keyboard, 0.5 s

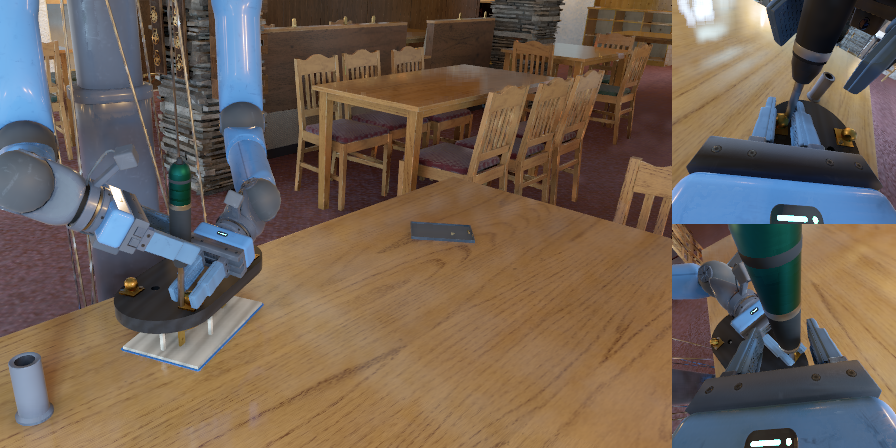R -209 361 793, 74 52 43, 46 9 -89, 62. L -207 448 796, -39 36 -85, -92 -12 37, 24. Base. Camera 573, 1 38 92, 100 -3 0

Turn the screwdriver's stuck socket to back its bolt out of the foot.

L> x24
